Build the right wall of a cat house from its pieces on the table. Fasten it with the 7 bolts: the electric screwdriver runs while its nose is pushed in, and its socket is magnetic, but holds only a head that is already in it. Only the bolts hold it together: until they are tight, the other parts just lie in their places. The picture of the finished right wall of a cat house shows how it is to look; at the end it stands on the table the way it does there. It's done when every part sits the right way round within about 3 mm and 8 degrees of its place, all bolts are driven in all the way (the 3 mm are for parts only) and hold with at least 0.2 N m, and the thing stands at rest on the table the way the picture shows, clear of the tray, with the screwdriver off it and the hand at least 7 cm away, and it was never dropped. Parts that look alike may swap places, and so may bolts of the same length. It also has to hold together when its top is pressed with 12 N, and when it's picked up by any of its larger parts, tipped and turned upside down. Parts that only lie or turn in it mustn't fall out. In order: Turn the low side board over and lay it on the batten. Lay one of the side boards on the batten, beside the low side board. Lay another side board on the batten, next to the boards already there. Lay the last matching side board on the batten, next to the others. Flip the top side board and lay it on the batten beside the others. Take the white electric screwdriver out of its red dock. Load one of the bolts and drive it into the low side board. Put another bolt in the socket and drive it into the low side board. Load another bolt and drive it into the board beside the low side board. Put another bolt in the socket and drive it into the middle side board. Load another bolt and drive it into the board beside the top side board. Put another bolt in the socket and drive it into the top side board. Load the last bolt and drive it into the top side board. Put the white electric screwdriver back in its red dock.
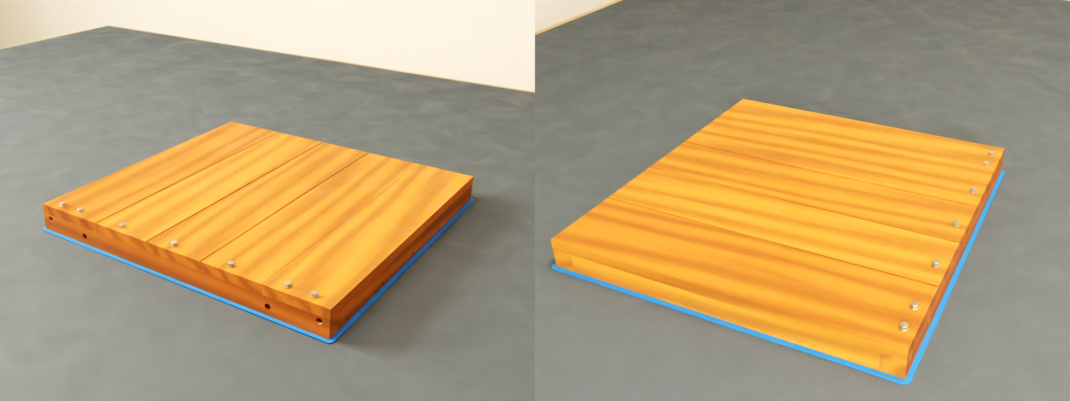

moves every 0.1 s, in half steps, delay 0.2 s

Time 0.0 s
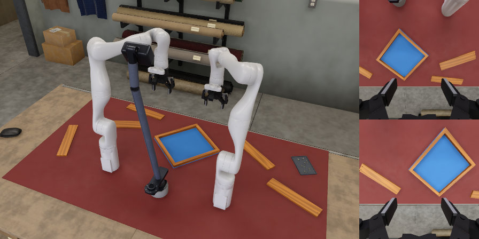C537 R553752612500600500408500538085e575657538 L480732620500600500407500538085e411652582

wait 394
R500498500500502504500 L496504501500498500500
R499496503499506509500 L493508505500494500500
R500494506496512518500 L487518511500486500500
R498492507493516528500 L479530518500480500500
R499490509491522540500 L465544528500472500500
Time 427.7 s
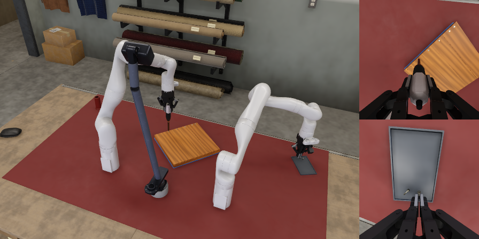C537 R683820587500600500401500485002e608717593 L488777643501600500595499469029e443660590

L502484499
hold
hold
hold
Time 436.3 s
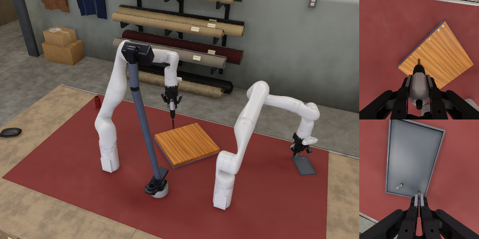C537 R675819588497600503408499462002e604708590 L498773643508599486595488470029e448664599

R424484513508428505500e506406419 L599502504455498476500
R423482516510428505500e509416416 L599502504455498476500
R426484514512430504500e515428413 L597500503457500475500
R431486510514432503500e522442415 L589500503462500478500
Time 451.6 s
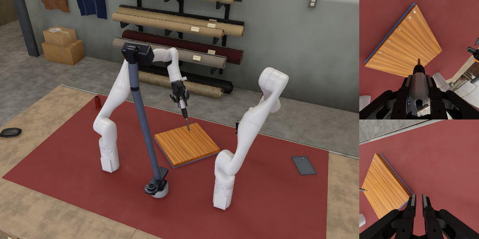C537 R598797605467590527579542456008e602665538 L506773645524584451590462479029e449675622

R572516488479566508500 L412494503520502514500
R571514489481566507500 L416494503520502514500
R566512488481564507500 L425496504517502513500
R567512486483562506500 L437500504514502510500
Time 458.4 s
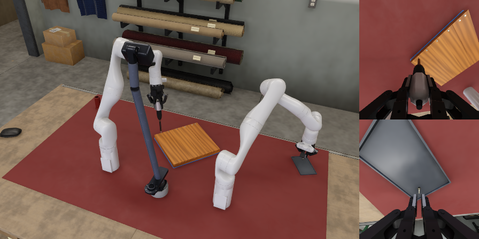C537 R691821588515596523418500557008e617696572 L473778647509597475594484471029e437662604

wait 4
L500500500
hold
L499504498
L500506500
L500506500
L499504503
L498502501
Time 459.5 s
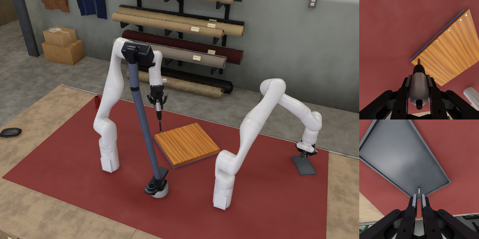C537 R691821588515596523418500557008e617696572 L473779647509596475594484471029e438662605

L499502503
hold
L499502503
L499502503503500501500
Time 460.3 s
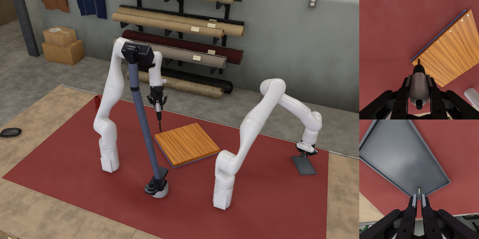C537 R691821588515596523418500557008e617696572 L473780647508597476594485471029e438662604

L512494468522500509500
L512492468522500507500
L509494471519500506500
L507496478515500505500
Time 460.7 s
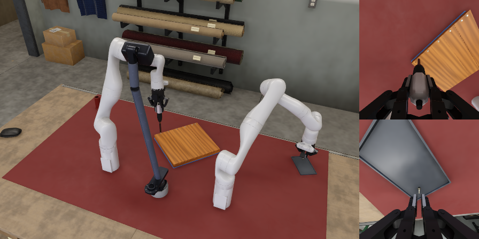C537 R691821588515596523418500557008e617696572 L475779641504600491595494469029e434657591

L504498488508500504500
L502498493
hold
hold
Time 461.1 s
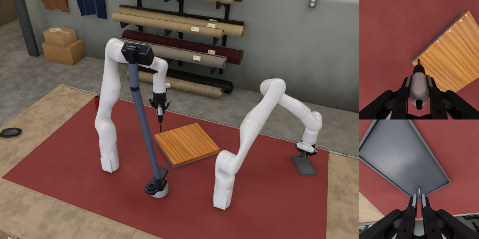C537 R691821588515596523418500557008e617696572 L476778637501600500595499469029e432656586

hold
hold
hold
hold
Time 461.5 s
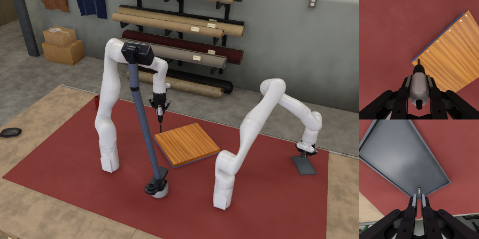C537 R691821588515596523418500557008e617696572 L476779636501600500595499469029e432656586

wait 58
R500504500 L500502500
R500508500 L500504500
R500514500 L500508500
R500516500 L500508500
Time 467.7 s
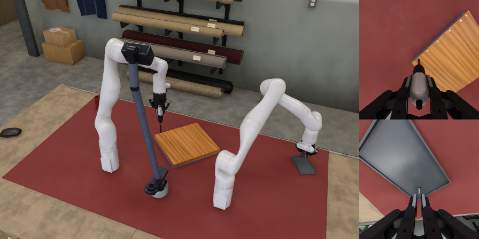C537 R691821588515596523418500557008e617696573 L476779637501600500595499469029e432656587

R500512500 L500510500
R500508500 L500508500
R501504502 L499512498
L499514498
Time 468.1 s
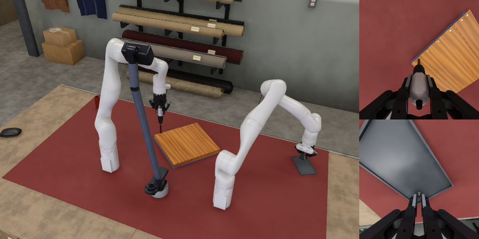C537 R691824588515596523418500557008e618698573 L477780637501600500595499469029e433656587

L499514498
R498504501500500500492 L500512500
hold
L497512499
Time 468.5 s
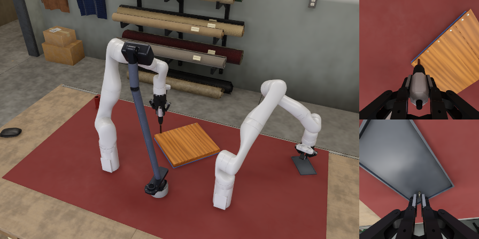C537 R692824588515596523418500557008e618698573 L477781637501600500595500469029e434656587

hold
hold
hold
L500510500
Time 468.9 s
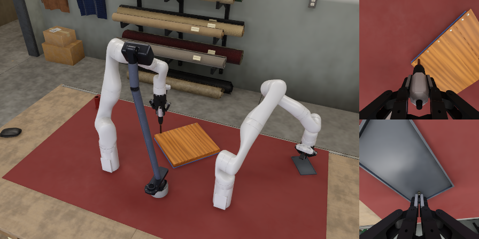C537 R691824588515596523418500557002e618698573 L477781637501600500595499469029e433656587

R500498500
R500492500
R500484500
R501478502
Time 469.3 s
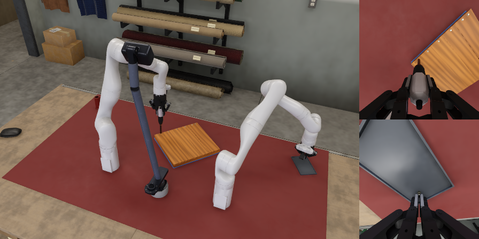C537 R691824588515596523418500557002e618697573 L477781637500600500595499469029e434656588

R498484501 L499510498
R500492500
L499510498
hold
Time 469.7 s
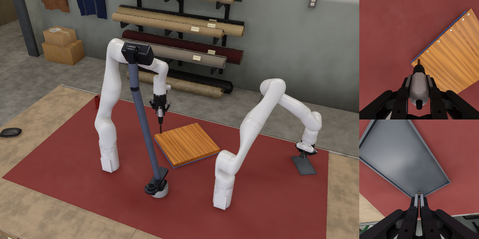C537 R691820588515596523418500557002e616696572 L477782637500600500595500469029e434656588

L500510500
hold
hold
hold
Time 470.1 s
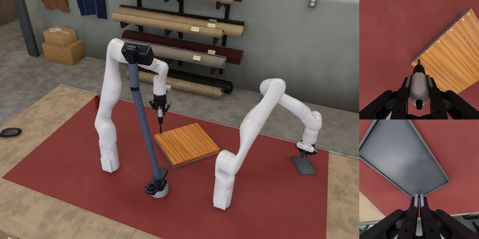C537 R691820588515596523418500557002e616696572 L477782637500600500595500469029e434657588

L497510499
hold
L497510499
L500510500
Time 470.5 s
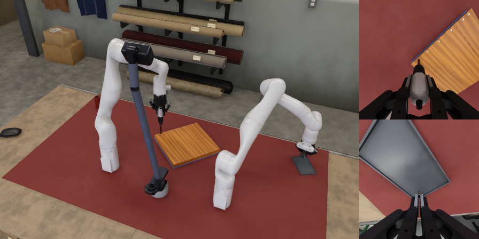C537 R691820588515596523418500557002e616696572 L477782637501600500595499469029e434657588

hold
L498510501
hold
L498510501
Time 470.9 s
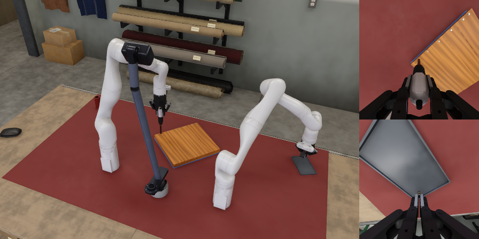C537 R691820588515596523418500557002e616696572 L477782637500600500595500469029e434657588

hold
hold
hold
hold
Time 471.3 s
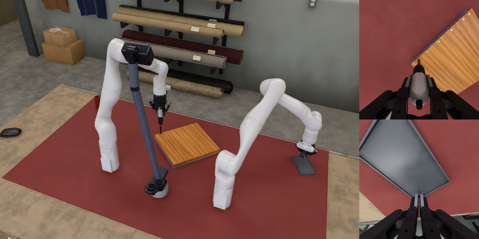C537 R691820588515596523418500557002e616696572 L477782637501600500595499469029e434657588

hold
L497510499
hold
hold
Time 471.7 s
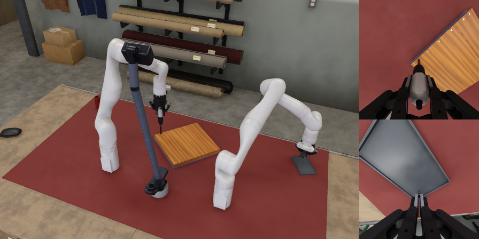C537 R691820588515596523418500557002e616696572 L477782637501600500595499469029e434657588

L500510500
hold
hold
hold
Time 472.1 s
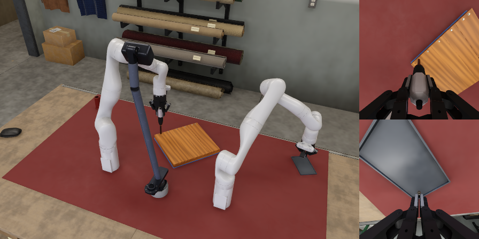C537 R691820588515596523418500557002e616696572 L477783637501600500595499469029e434657588

hold
hold
hold
hold
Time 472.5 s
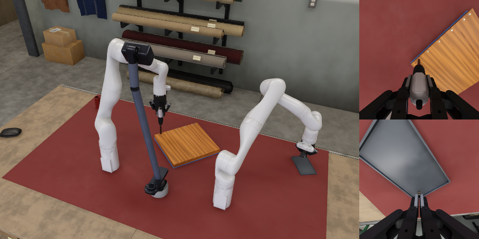C537 R691820588515596523418500557002e616696572 L477783637501600500595499469029e434657588

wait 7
L499504498
L499496498
L498486501
L498478501
L500462500
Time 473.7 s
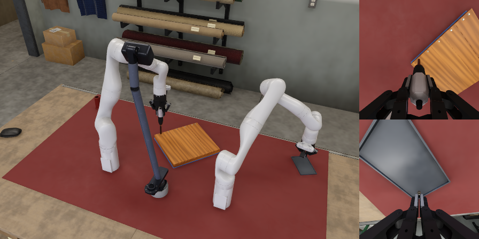C537 R691820588515596523418500557002e616696572 L477782637501600500595499469029e434656587

L502456499
L500464500
L498476501
L500486500
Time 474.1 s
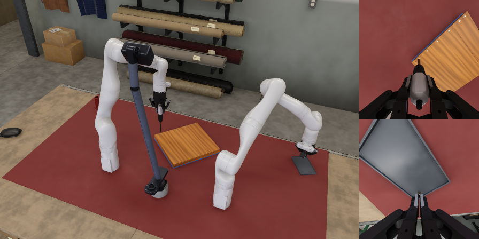C537 R691820588515596523418500557002e616696572 L477776636501600500595499469029e431655586

hold
hold
hold
hold
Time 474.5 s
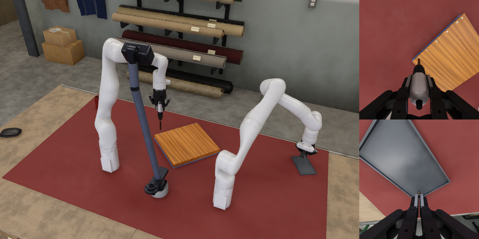C537 R691820588515596523418500557002e616696572 L476773637501600500595499469029e429655585

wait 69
R496500501500496500500 L504498500499500498500
R490500502499490498500 L511496502497500497500
R482496502497480497500 L527490503490500495500
R470492507496470495500 L542486504485500493500
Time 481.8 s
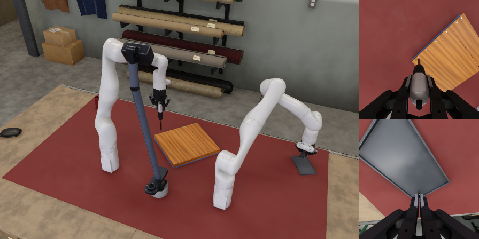C537 R691820588515596523416500554002e616695572 L477772637502600499595498469029e430655585

R457490510493456494500e487466477 L562480505479500489500
R446490509493444492500e490454457 L577480506473500484500
R439488508492436490500e496450444 L589478510468500482500
R433488508490432491500e494452444 L594480512466500483500
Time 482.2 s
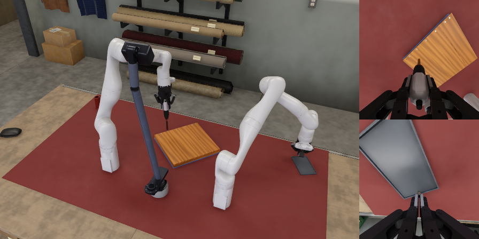C537 R684819589513596523405505531002e614691570 L487769637507599487595489470029e434657590

R431488510490430491500 L600484512465500481500
R431488510492428490500 L601492508463500480500e559558585
R429490511492426490500 L601502508463498480500
R427488510492424490500 L601512508463498480500
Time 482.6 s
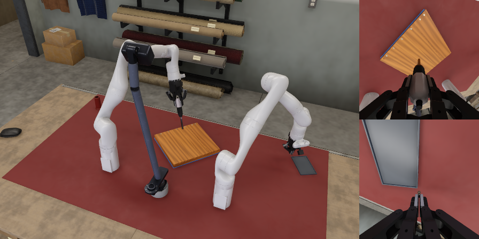C537 R670816591509597522403513481002e612681559 L507766639519591464592471474029e446665605

R423486511494422489500 L602520509462500478500
R423486511497422491500 L597526509463500480500
R423486511497422491500 L586526509468498482500
R425486511497422491500 L572522505473498484500
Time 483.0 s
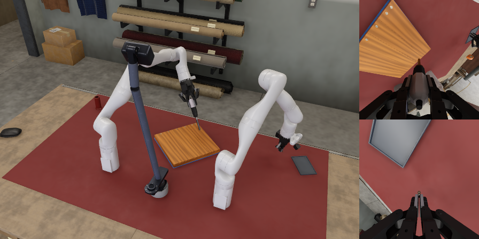C537 R654814593504598521429518432002e608675554 L528768641530575442587453484029e458681624

R425484511499422492500 L555516505478498487500
R424484509499422492500 L537512503486498490500
R426484508499422492500 L522506502492498495500
R425484511501422491500 L511502502
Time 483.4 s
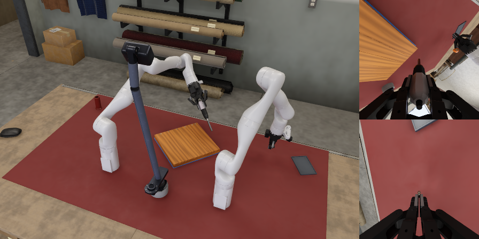C537 R636810596499598520486520403002e602669548 L542773643537560429582443495029e465702640

R423486511502422493500
R423488511504422492500
R425488511504422494500
R427486510506424493500
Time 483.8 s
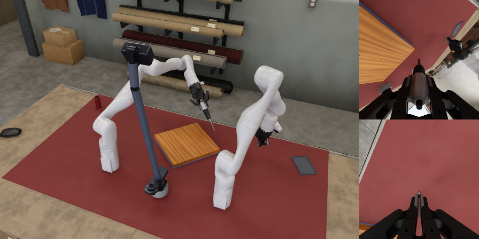C537 R623808598494598519536520409002e599667545 L544774643538559429581442496029e465704641

R427486510506422493500
R424488509508422493500
R425486511508422493500
R422486509509422495500
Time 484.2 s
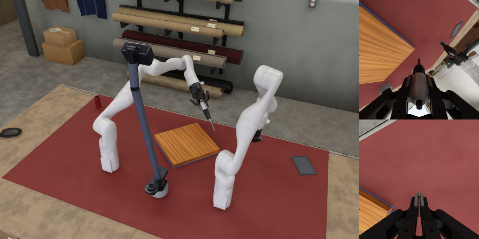C537 R607805600489598518581519444002e598665542 L544774643538559429581442496029e465704641

R424488513509422495500
R426488512511424496500e512502493
R426488512513424495500
R426488512513422495500
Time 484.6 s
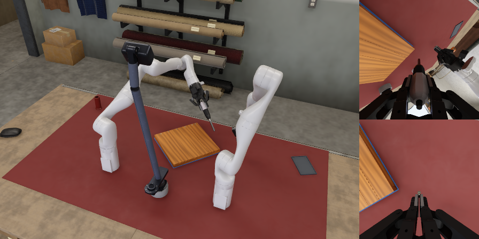C537 R591802602484597517599516498002e597664540 L544774643538559429581442496029e465704641

R426486514513424495500
R430486513514430497500
R436488513512438498500
R445492514508448499500
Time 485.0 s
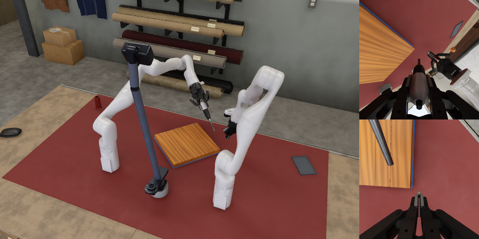C537 R576799605479597516585509552002e598664539 L544774643538559429581442496029e465704641

R455494517506460498500
R467496514506474498500
R478498510504484499500
R488500509
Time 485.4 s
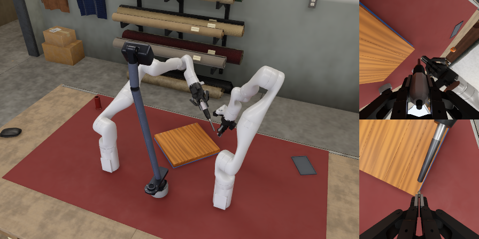C537 R565798608476596514562504579002e600666542 L544774643538559429581442496029e465704641

R494500507
hold
hold
R503500501
